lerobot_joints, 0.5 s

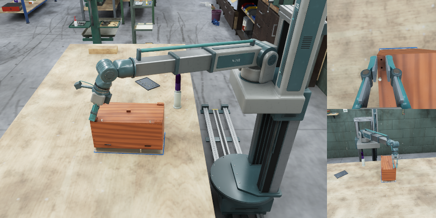R joints -27 95 161 161 -10 -78 -149, 824 346 195, 36 -2 -93, -6 -100 0, 16. Torso joints 605. Base. Camera 527 1374 899, 0 -84 -55, -100 0 0
{"j1.pos": -26.8, "j2.pos": 95.3, "j3.pos": 161.3, "j4.pos": 161.3, "j5.pos": -10.2, "j6.pos": -77.9, "j7.pos": -149.3, "grip.pos": 16, "t1.pos": 605.0, "forward.pos": 0.0, "left.pos": 0.0, "turn_left.pos": 0.0}

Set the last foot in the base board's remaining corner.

{"j1.pos": -26.8, "j2.pos": 94.9, "j3.pos": 161.5, "j4.pos": 161.5, "j5.pos": -10.3, "j6.pos": -77.6, "j7.pos": -149.2, "grip.pos": 31, "t1.pos": 605.0, "forward.pos": 0.0, "left.pos": 0.0, "turn_left.pos": 0.0}
